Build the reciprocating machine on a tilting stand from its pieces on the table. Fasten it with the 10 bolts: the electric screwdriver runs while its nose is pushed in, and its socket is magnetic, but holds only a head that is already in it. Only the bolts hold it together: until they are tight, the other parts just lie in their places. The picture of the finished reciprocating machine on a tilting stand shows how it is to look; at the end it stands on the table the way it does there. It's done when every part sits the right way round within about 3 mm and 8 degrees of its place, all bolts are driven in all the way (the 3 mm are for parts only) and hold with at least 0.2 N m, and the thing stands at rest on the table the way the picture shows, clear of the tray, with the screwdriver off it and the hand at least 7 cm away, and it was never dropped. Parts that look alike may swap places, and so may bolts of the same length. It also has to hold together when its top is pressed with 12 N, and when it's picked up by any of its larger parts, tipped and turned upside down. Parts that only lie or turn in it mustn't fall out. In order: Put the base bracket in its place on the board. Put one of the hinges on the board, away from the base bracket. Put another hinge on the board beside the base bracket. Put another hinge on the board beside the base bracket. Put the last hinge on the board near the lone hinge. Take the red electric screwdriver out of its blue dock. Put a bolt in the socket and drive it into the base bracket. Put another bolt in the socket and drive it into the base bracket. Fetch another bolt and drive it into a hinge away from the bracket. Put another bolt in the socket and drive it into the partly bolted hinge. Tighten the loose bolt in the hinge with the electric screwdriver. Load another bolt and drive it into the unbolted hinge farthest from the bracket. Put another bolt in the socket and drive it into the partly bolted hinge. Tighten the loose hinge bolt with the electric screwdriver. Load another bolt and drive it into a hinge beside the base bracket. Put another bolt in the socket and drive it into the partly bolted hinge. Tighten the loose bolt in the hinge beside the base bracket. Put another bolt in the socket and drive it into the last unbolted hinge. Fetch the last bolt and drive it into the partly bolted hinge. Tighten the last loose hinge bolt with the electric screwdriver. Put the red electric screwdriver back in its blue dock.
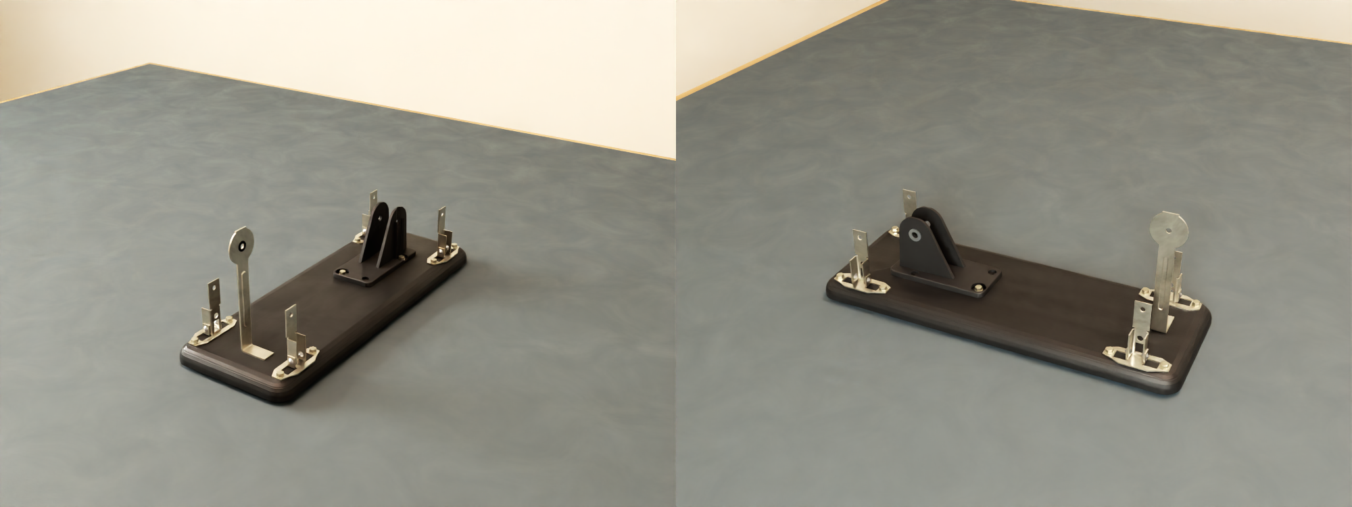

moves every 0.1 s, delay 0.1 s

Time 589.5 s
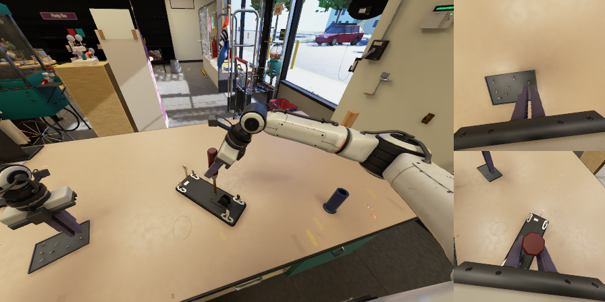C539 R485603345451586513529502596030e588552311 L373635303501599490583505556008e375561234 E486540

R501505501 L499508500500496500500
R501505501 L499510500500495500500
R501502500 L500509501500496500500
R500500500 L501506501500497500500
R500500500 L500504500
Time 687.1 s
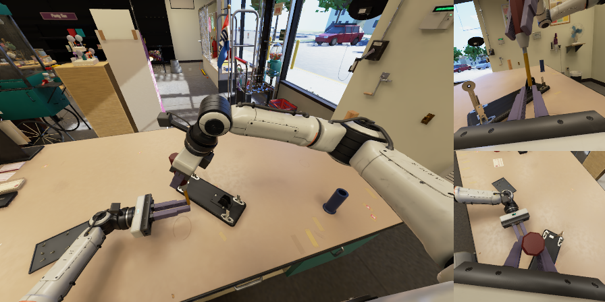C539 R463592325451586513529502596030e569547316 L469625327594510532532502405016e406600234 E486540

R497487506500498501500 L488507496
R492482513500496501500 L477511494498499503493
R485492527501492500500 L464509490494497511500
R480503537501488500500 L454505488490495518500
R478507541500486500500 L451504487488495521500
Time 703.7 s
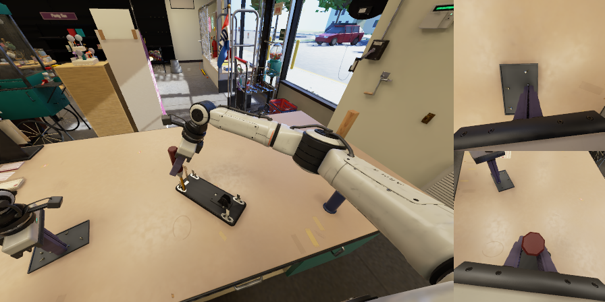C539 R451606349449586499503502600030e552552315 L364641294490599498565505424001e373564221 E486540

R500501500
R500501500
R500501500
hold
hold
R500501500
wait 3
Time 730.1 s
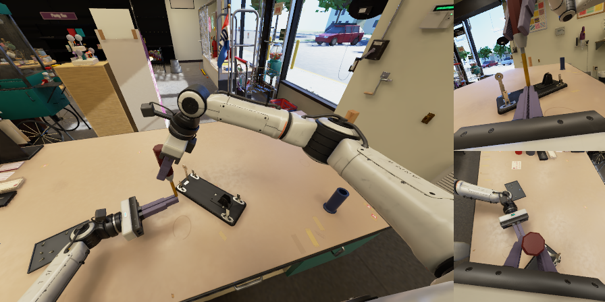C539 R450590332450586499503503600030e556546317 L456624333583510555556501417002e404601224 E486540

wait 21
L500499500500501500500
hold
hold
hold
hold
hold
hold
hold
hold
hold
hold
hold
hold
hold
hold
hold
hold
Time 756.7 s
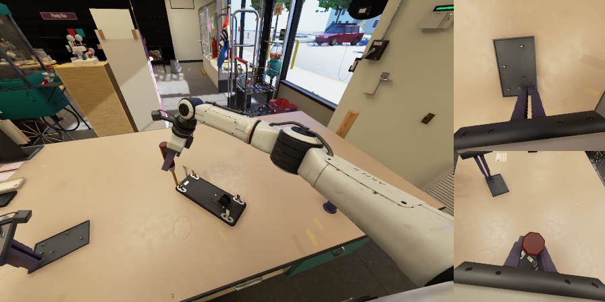C539 R442605355450586499503502600030e537549313 L352641285490599498561505421008e371562214 E486540

R501501499
L500502500500500500503
R501501500 L500502500500500500503
L500502500500500500503
L500502500500500500496
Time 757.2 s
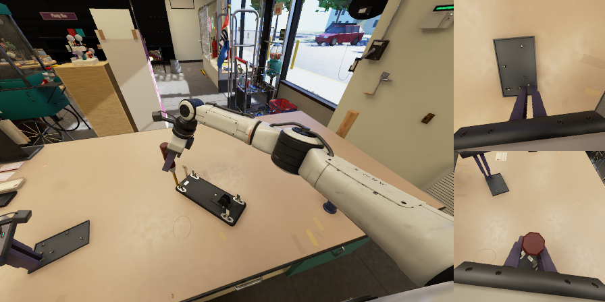C539 R442606355450586499503502600030e538549313 L352641285490599498561505421011e371562214 E486540

L500502500500500500489
hold
hold
R499499501
hold
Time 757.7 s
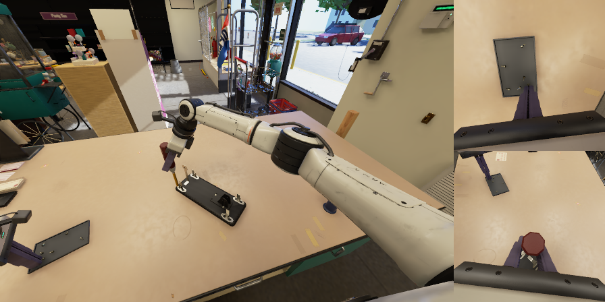C539 R442606355449586499503502600030e538549313 L352641285490599498561505421001e371562214 E486540

R500499500
R500500500
R500501500
R500502500
hold
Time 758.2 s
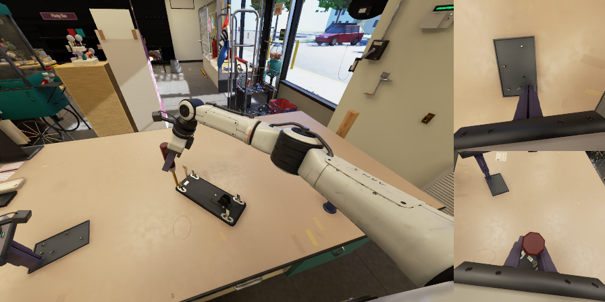C539 R442606355449586499503502600030e538549313 L352641285490599498561505421001e371562214 E486540

R500501499
hold
hold
hold
hold
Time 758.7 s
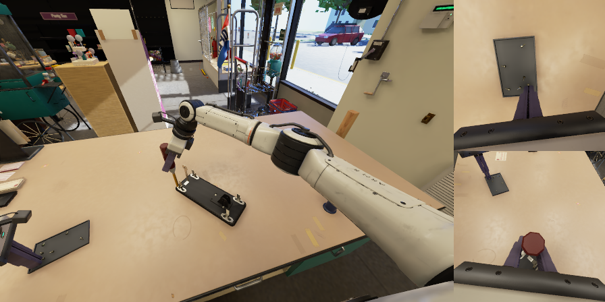C539 R442606355449586500503502600030e538550313 L352641285490599498561505421001e371562214 E486540

hold
hold
hold
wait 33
L501496500
R500502501 L502485500
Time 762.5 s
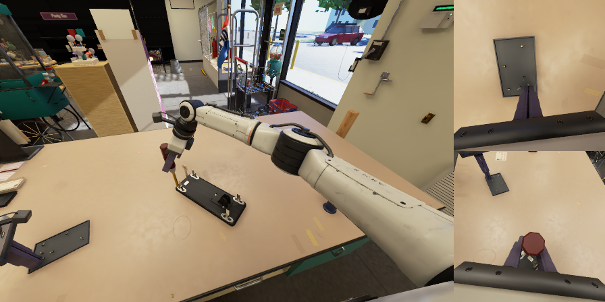C539 R442607355449586499503502600030e538550313 L352641285490599498561505421001e371562214 E486540

R500503501 L510479504502500497500
L527485512506501490500
R500504500 L541494519509501486500
R499505501 L547498522511501484500
R499505501 L548499523511501484500
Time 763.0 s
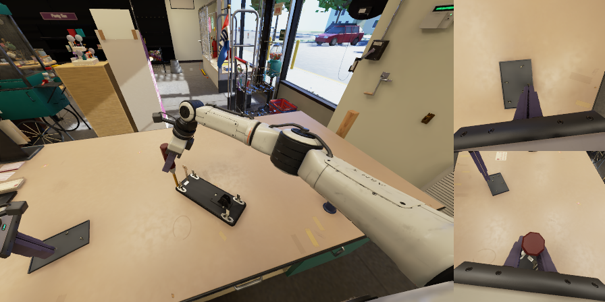C539 R442607355449586499503502600030e538550313 L363634290502600506561504421001e370560212 E486540

L547499523511502484500
L548499524511502483500
L548499523511502483500
R500504500 L548499522511501484500
L548498522511501484500
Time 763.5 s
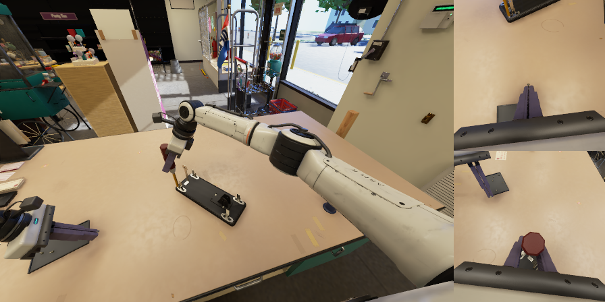C539 R442607355450587499503503600030e537550313 L393634304535589528559502419001e372565212 E486540

L546497521511502484500
L546497521511501484500
R500504501 L546497521511501484500
L546497521511502484500
L545496522511501484500e522531508
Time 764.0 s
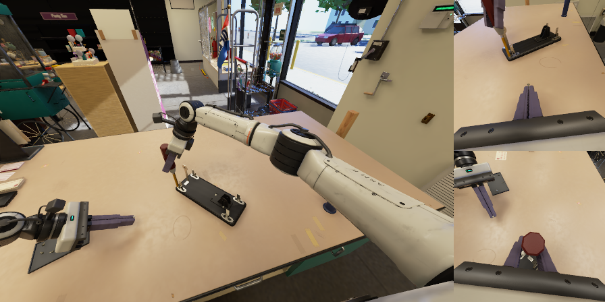C539 R442607355450586499502502600030e537550313 L417633316558570542557502418001e378576213 E486540

R499503501 L545496521511501484500
L544497519510501485500
R499504501 L541496519509501486500
L536496517509501488500
L530497513508501490500
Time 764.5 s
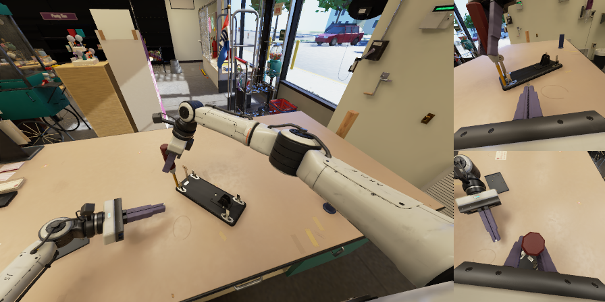C539 R442608355450587499503503600030e537550313 L445631328577537552555501417001e391593219 E486540

L523498510506500492500
L516499508504500494500
L509500505502500496500
L504499502
hold
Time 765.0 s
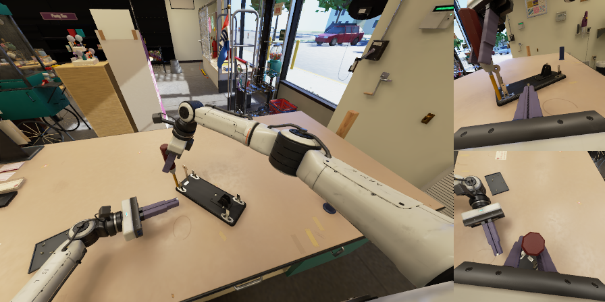C539 R442608355450587499503503600030e537550313 L455630333581523554555502417001e401600224 E486540

hold
hold
hold
hold
hold
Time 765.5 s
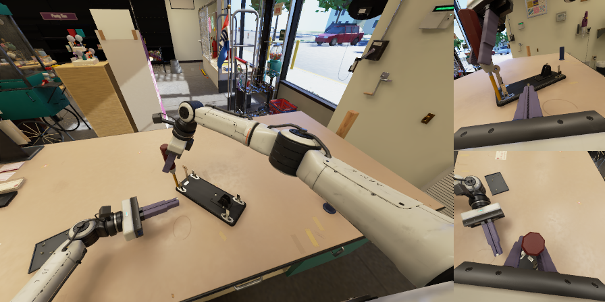C539 R442608355450587499503503600030e537550313 L455630333581523554555502417001e401600224 E486540

R500503501
R500501501
R500500501
R500500501
hold
hold
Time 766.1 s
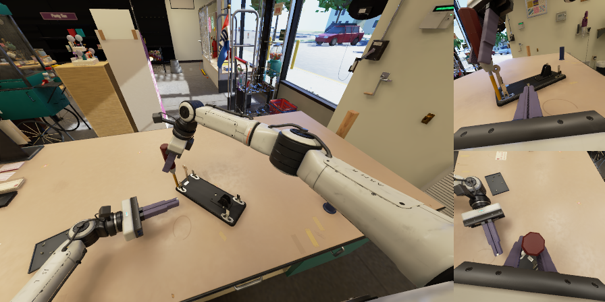C539 R442607355450586499503503600030e537550313 L455630333581523554555502417001e401600224 E486540

R500500500
hold
hold
hold
hold
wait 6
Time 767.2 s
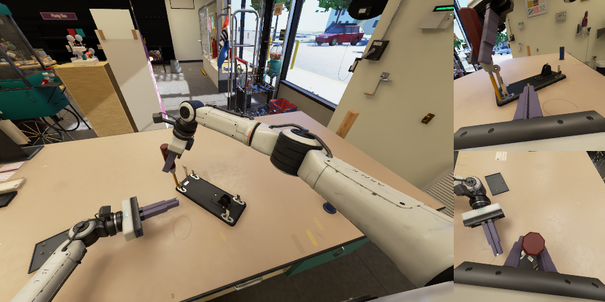C539 R442607355450586499503503600030e538550313 L455630333581523554555502417001e401600224 E486540

hold
hold
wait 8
R500501501
hold
R500503500
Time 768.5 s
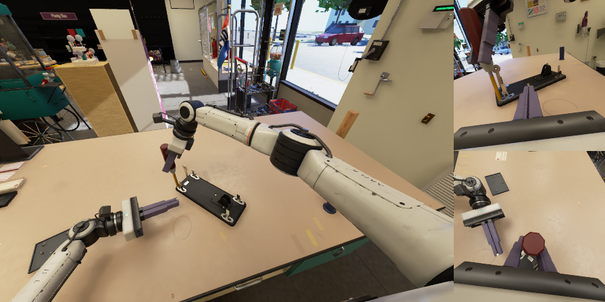C539 R442607355450586499503503600030e537550313 L455630333581523554555502417001e401600224 E486540

R499504500
R499505500
R499505501
hold
R499504500
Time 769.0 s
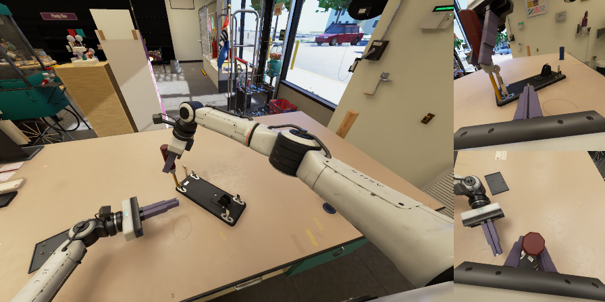C539 R442608355450587499503503600030e537550313 L455630333581523554555502417001e401600224 E486540

hold
R500504501
hold
R500505501
hold
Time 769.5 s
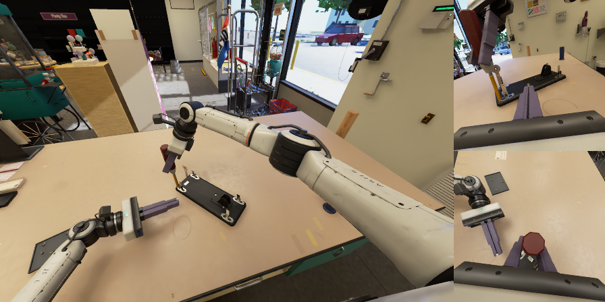C539 R442608355450586499503503600030e537550313 L455630333581523554555502417001e401600224 E486540

hold
hold
hold
hold
hold
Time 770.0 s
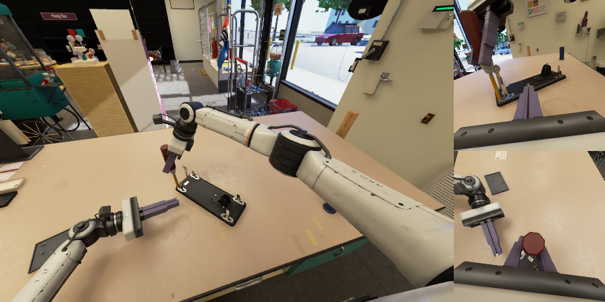C539 R442608355450586499503503600030e537550313 L455630333581523554555502417001e401600224 E486540

hold
hold
hold
hold
hold
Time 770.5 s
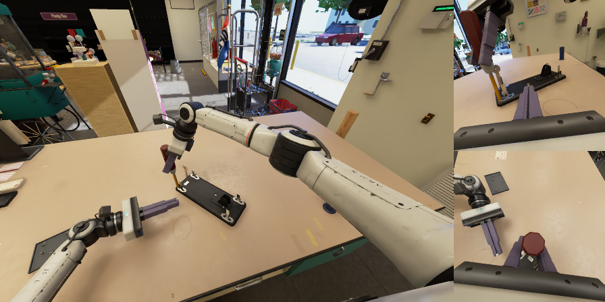C539 R442608355450586499502502600030e537550313 L455630333581523554555502417001e401600224 E486540

hold
hold
hold
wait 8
R500503500
R500501500
